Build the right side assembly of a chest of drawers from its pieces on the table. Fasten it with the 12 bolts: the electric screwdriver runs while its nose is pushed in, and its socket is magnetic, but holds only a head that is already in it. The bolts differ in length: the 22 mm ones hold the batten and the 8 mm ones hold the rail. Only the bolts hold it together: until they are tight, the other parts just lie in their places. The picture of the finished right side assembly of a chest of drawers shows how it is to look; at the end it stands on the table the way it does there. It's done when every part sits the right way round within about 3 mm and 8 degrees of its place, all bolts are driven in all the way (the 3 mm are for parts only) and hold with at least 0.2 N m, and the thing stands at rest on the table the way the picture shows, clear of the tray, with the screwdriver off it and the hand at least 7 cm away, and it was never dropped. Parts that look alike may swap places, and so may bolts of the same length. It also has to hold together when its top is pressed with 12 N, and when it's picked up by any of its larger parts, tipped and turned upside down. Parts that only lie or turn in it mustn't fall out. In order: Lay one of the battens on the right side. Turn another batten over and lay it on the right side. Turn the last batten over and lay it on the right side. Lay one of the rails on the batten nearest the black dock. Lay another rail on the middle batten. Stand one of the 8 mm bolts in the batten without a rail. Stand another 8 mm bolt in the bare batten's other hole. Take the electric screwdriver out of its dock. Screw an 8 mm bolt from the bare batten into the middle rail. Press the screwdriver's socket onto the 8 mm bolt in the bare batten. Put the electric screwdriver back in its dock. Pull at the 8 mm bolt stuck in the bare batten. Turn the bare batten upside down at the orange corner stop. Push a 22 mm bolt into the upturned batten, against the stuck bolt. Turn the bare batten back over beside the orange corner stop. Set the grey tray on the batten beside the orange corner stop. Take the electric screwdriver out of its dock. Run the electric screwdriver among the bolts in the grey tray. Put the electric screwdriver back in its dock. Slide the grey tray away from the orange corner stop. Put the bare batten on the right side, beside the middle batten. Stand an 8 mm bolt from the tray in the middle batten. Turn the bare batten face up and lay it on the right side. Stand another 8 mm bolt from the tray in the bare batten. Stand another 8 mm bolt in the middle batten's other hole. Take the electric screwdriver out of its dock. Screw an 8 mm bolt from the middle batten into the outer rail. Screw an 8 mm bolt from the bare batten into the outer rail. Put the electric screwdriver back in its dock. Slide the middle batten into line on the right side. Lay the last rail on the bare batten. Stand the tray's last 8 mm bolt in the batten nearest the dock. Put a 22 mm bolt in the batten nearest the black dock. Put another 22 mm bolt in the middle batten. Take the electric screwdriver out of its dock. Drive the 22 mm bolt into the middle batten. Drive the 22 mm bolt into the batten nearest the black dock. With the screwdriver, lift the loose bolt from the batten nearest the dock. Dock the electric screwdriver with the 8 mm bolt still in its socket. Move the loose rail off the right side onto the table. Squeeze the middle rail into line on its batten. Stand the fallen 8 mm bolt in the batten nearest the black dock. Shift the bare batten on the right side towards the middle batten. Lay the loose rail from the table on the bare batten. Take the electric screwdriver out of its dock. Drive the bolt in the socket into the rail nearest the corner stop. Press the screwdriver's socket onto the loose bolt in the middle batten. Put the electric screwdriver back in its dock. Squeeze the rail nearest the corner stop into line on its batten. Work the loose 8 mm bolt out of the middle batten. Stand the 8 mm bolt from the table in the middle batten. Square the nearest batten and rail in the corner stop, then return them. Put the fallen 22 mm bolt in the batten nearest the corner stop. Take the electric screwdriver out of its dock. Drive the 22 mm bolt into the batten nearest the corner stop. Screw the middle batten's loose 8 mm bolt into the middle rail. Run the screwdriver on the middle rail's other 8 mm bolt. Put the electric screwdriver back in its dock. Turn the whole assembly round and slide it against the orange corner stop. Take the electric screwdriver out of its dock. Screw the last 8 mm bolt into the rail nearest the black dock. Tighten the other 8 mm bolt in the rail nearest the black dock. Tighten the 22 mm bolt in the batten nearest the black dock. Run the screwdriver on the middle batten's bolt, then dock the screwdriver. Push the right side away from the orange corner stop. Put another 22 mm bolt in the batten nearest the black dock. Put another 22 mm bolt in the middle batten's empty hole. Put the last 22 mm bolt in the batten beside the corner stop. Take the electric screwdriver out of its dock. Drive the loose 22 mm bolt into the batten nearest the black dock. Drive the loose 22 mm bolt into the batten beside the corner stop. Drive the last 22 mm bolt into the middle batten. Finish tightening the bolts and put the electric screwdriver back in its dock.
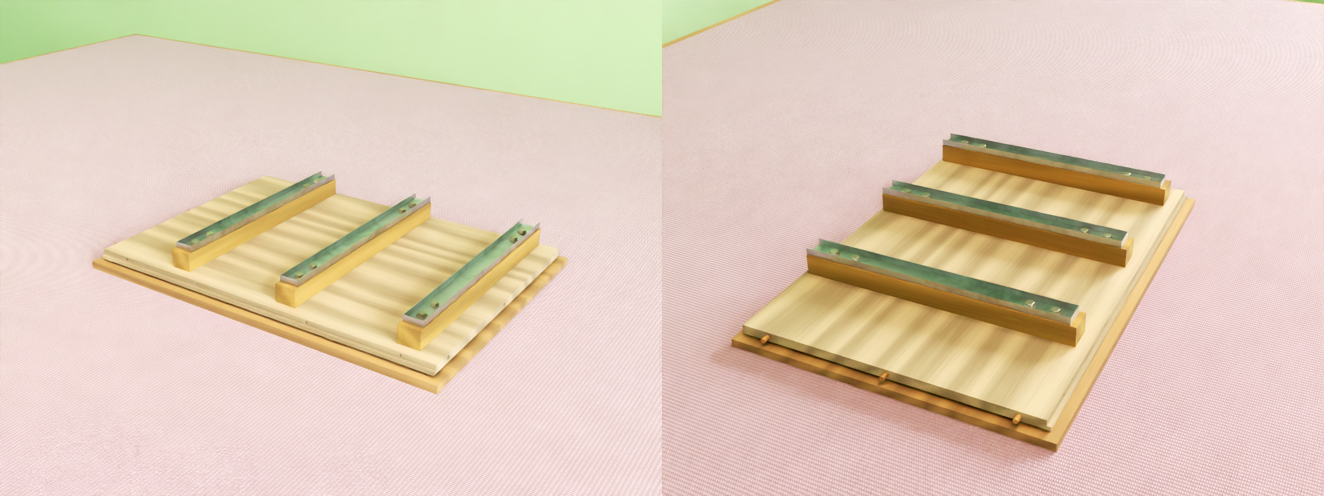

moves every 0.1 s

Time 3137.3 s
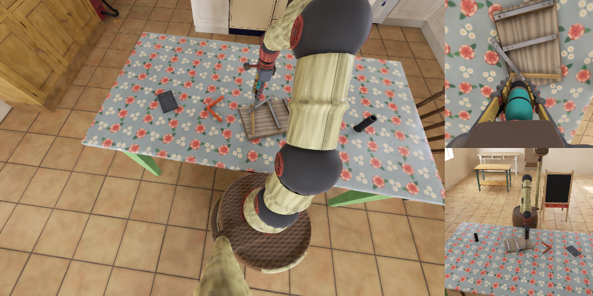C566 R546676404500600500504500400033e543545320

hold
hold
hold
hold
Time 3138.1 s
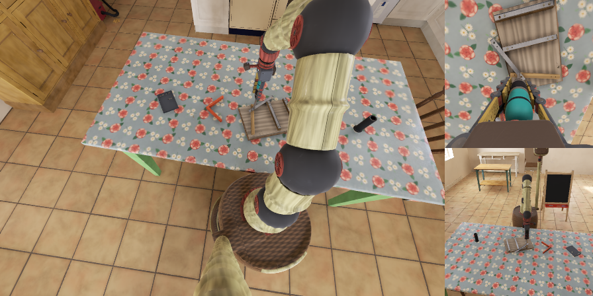C566 R546676404500600500504500400033e543545320

hold
hold
hold
hold
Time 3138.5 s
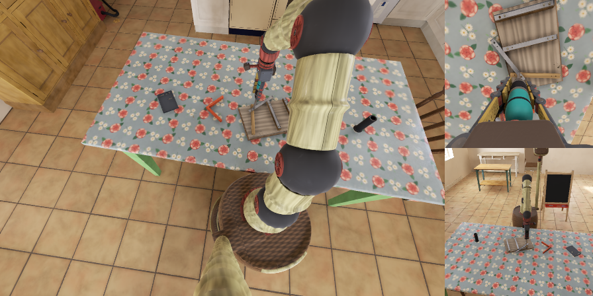C566 R546676404500600500504500400033e543545320

hold
hold
hold
hold
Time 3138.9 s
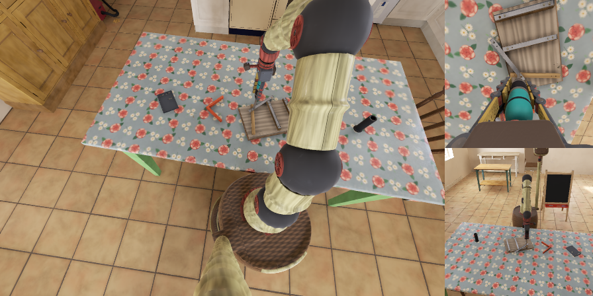C566 R546676404500600500504500400033e543545320

hold
hold
hold
hold
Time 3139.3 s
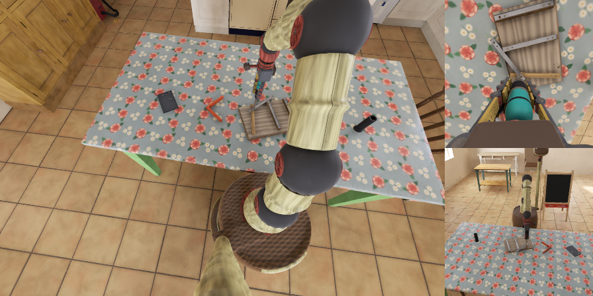C566 R546676404500600500504500400033e543545320

hold
hold
hold
hold
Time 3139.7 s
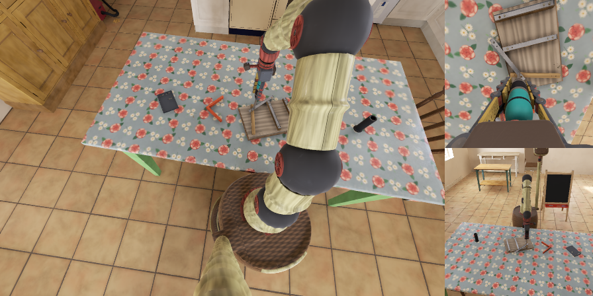C566 R546676404500600500504500400033e543545320

hold
hold
hold
hold
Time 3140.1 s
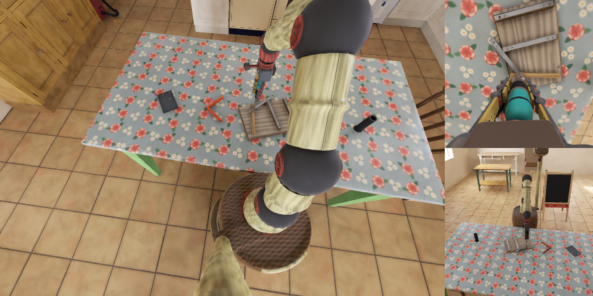C566 R546676404500600500504500400033e543545320

hold
hold
hold
hold
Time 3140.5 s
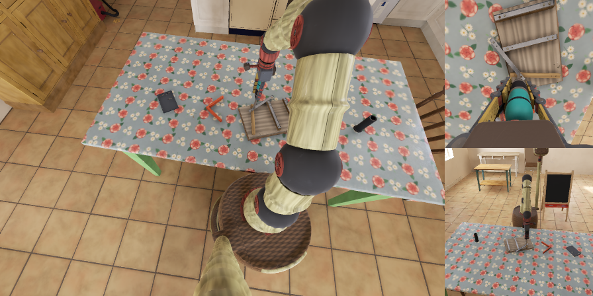C566 R546676404500600500504500400033e543545320

hold
hold
hold
hold
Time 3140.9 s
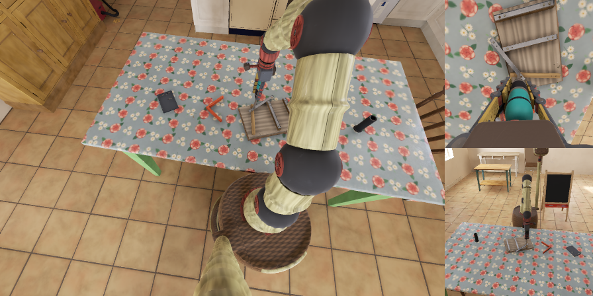C566 R546676404500600500504500400033e543545320

hold
hold
hold
hold
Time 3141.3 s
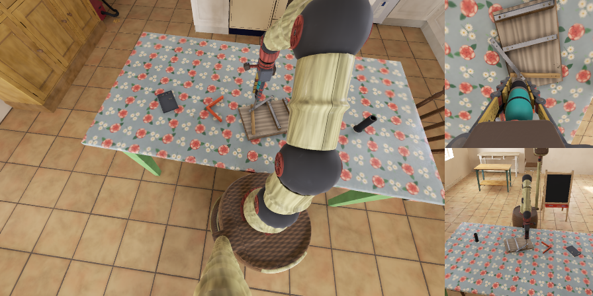C566 R546676404500600500504500400033e543545320

hold
hold
hold
hold
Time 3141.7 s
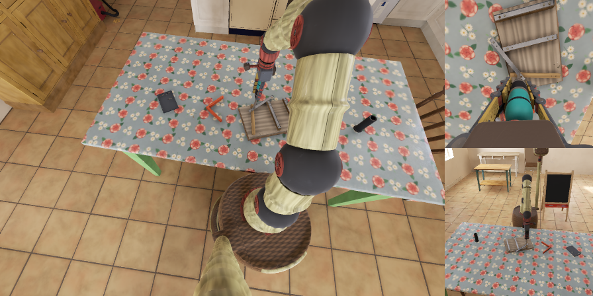C566 R546676404500600500504500400033e543545320

hold
hold
hold
hold
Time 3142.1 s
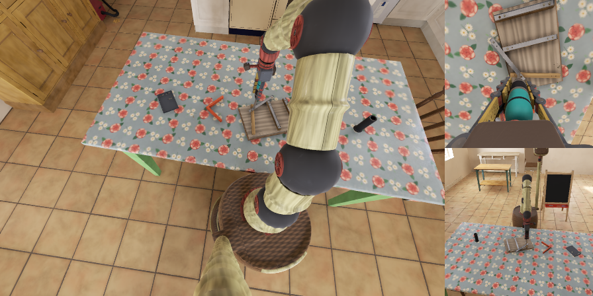C566 R546676404500600500504500400033e543545320

hold
hold
hold
hold
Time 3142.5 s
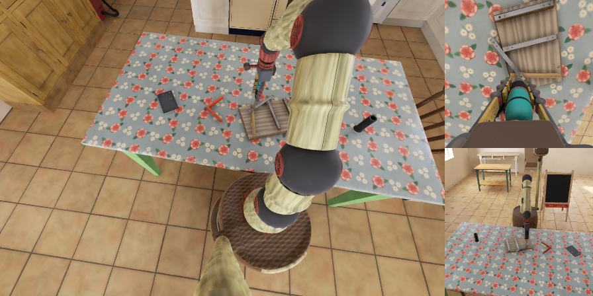C566 R546676404500600500504500400033e543545320

hold
hold
hold
hold
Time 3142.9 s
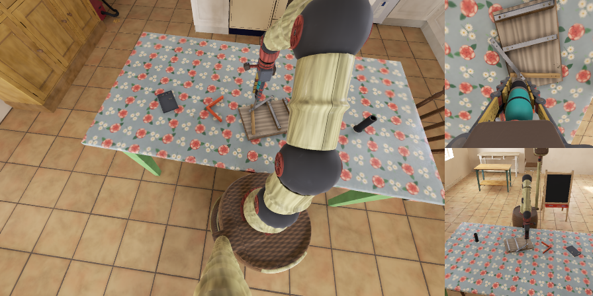C566 R546676404500600500504500400033e543545320

hold
hold
hold
hold
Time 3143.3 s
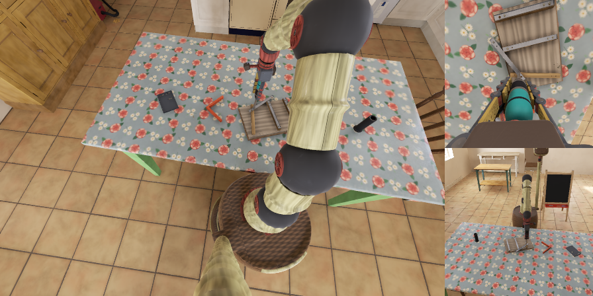C566 R546676404500600500504500400033e543545320

hold
hold
hold
hold
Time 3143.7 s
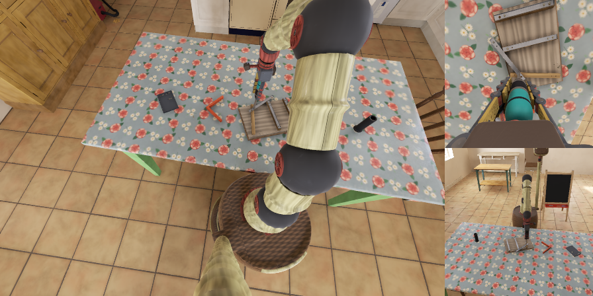C566 R546676404500600500504500400033e543545320

hold
hold
R499500498
hold
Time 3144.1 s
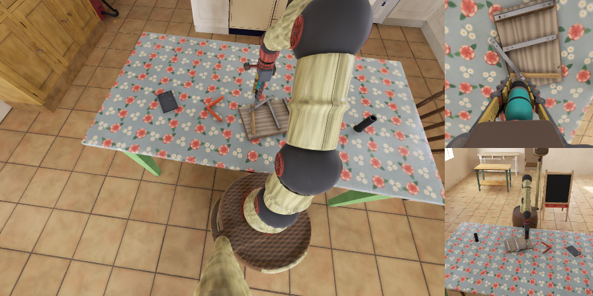C566 R546676404500600500504500400033e543545320

R499499498
hold
R499499498
hold
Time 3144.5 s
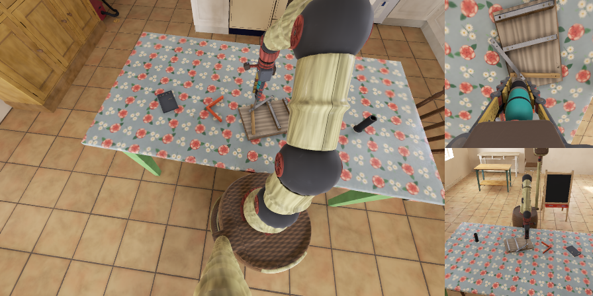C566 R546675404500600500504500400033e543545319

R499499498
hold
hold
hold
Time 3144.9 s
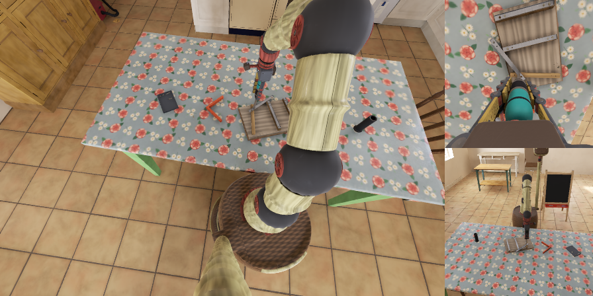C566 R546675404500600500504500400033e543544319

hold
hold
hold
hold
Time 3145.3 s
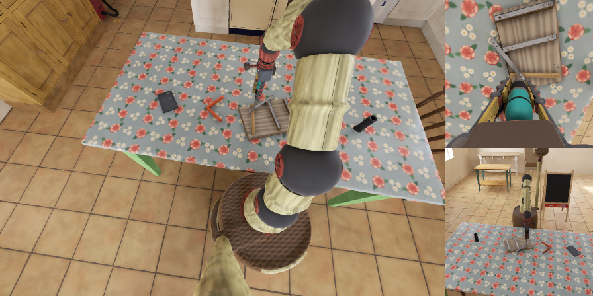C566 R546675404500600500504500400033e543544319

hold
hold
hold
hold
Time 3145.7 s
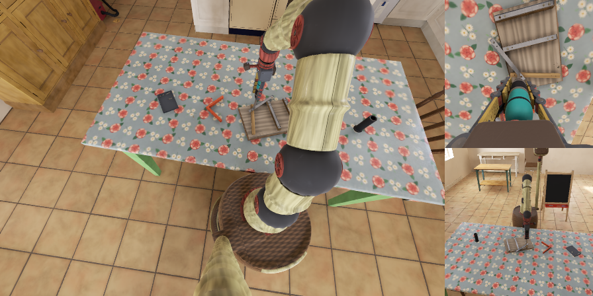C566 R546675404500600500504500400033e543544319

hold
hold
hold
hold
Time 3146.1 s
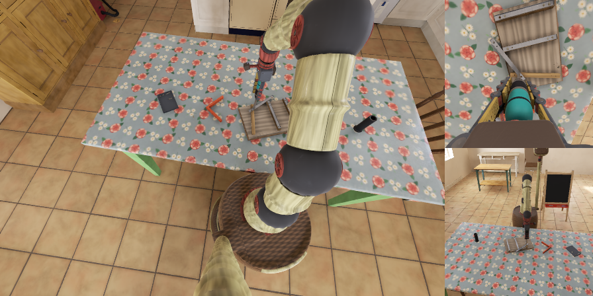C566 R546675404500600500504500400033e543544319

hold
hold
hold
hold
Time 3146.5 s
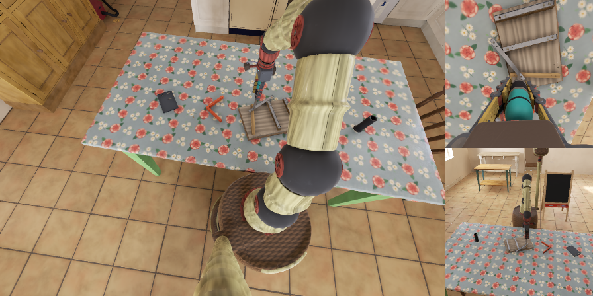C566 R546675404500600500504500400033e543544319

hold
hold
hold
hold
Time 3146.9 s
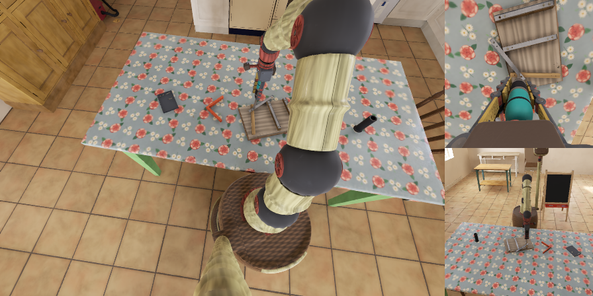C566 R546675404500600500504500400033e543544319

hold
hold
hold
hold
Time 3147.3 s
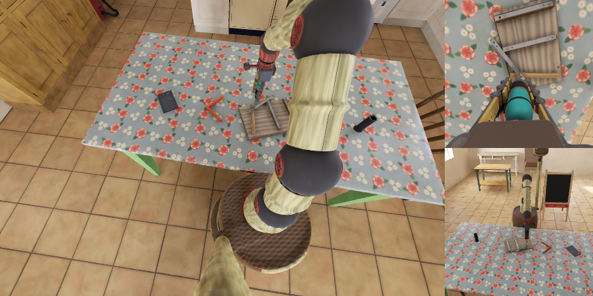C566 R546675404500600500504500400033e543544319

hold
hold
hold
hold
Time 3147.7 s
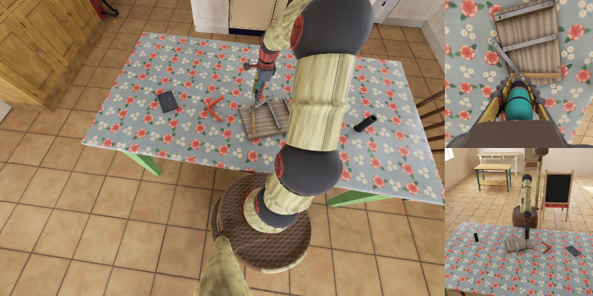C566 R546675404500600500504500400033e543544319

hold
hold
hold
hold
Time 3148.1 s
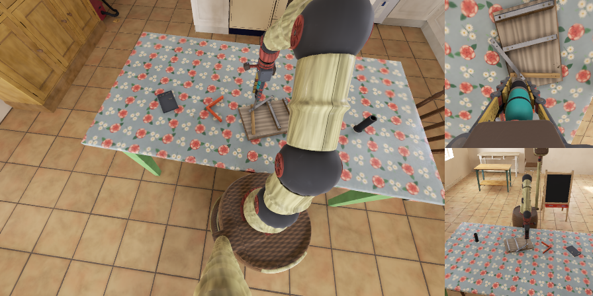C566 R546675404500600500504500400033e543544319

hold
hold
hold
hold
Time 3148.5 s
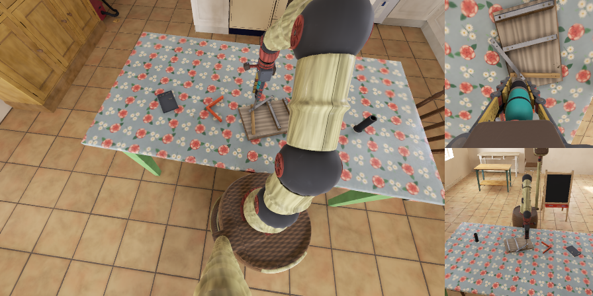C566 R546675404500600500504500400033e543544319

hold
hold
hold
hold
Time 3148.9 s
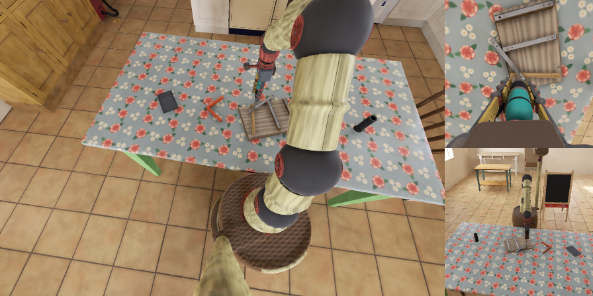C566 R546675404500600500504500400033e543544319

hold
hold
hold
hold
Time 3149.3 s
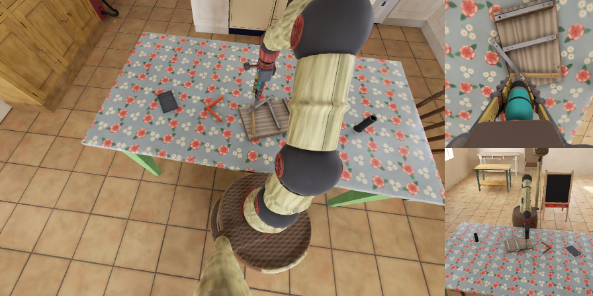C566 R546675404500600500504500400033e543544319

hold
hold
hold
hold
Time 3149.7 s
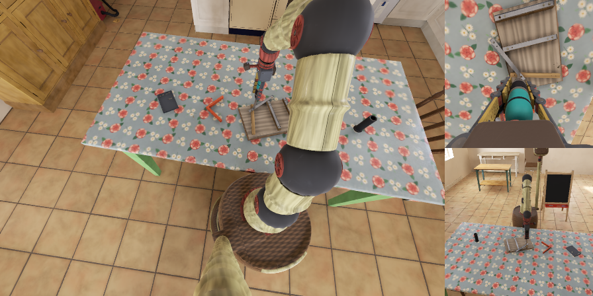C566 R546675404500600500504500400033e543544319

hold
hold
hold
hold
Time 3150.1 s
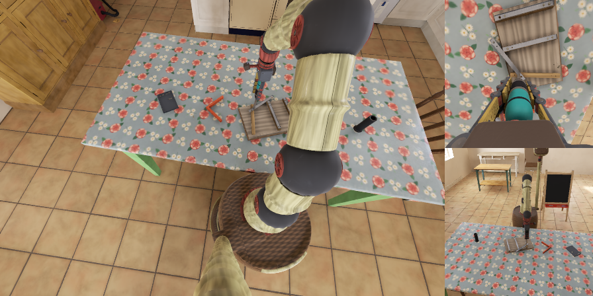C566 R546675404500600500504500400033e543544319

hold
hold
hold
hold
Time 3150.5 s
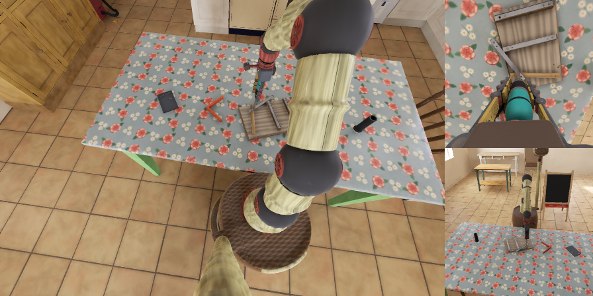C566 R546675404500600500504500400033e543544319

hold
hold
hold
hold
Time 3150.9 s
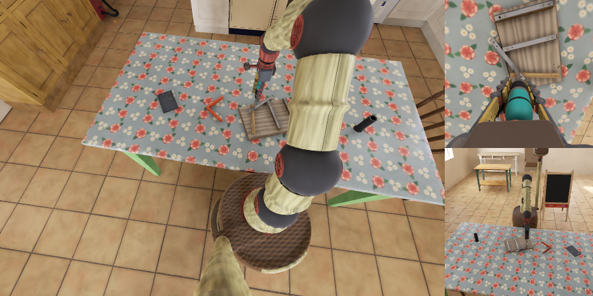C566 R546675404500600500504500400033e543544319

hold
hold
hold
hold
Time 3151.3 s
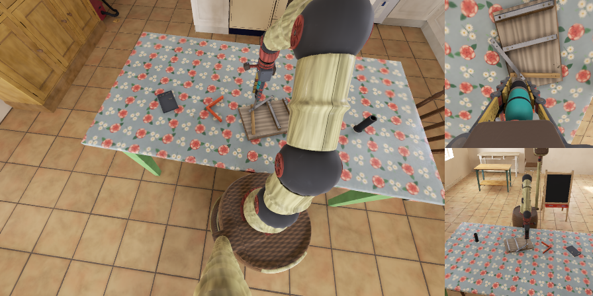C566 R546675404500600500504500400033e543544319

hold
hold
hold
hold
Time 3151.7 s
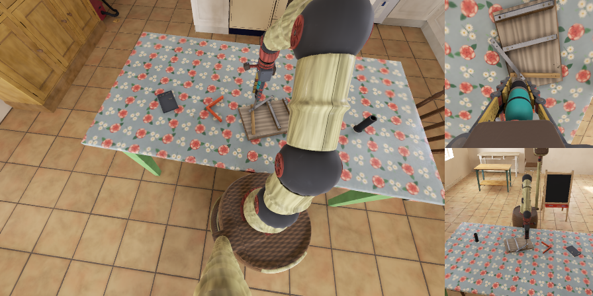C566 R546675404500600500504500400033e543544319

hold
hold
hold
hold
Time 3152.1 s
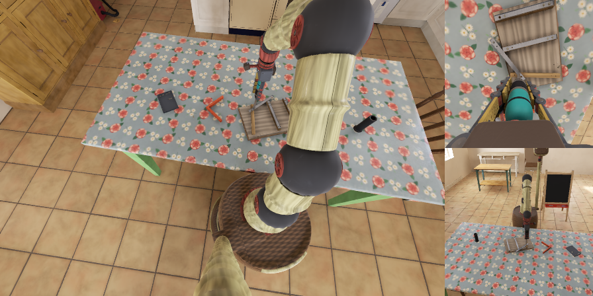C566 R546675404500600500504500400033e543544319

hold
hold
hold
hold
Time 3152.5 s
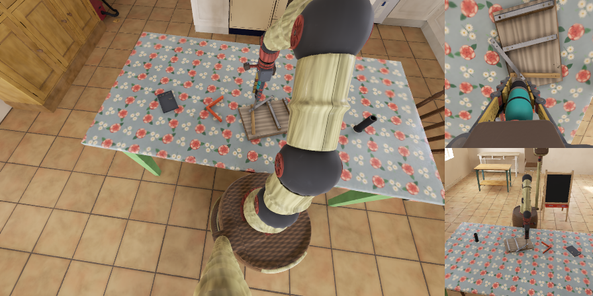C566 R546675404500600500504500400033e543544319

hold
hold
hold
hold
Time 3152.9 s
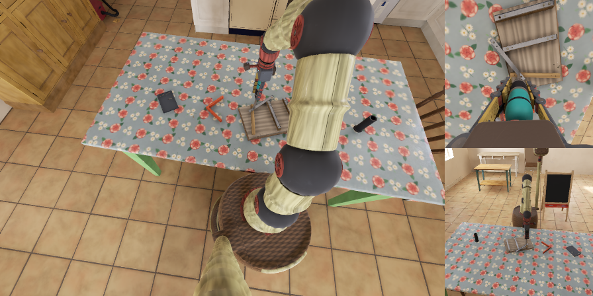C566 R546675404500600500504500400033e543544319

hold
hold
hold
hold
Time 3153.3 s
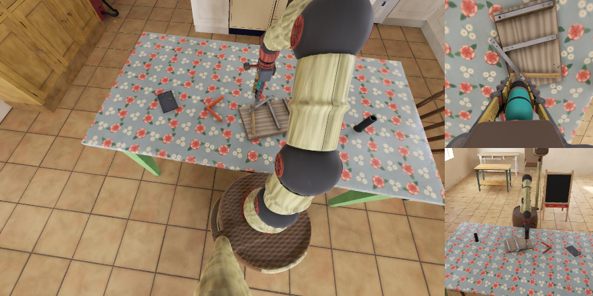C566 R546675404500600500504500400033e543544319

hold
hold
hold
hold
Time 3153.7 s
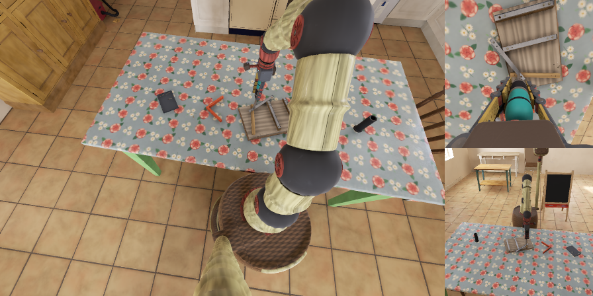C566 R546675404500600500504500400033e543544319

hold
hold
hold
hold
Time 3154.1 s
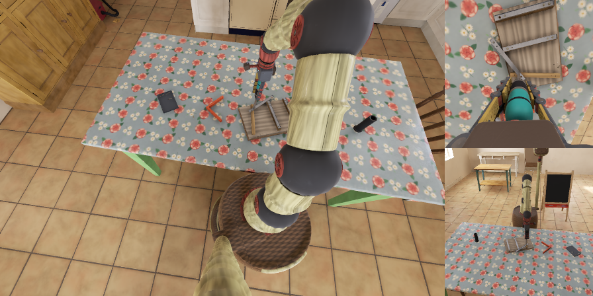C566 R546675404500600500504500400033e543544319

hold
hold
hold
hold
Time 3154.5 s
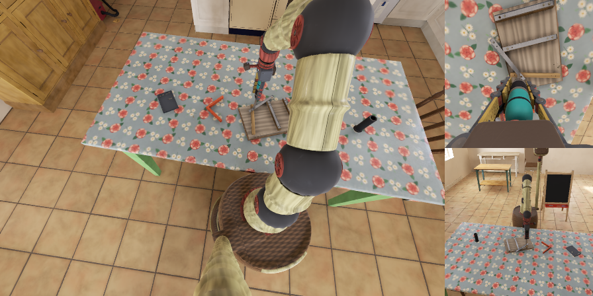C566 R546675404500600500504500400033e543544319

hold
hold
hold
hold
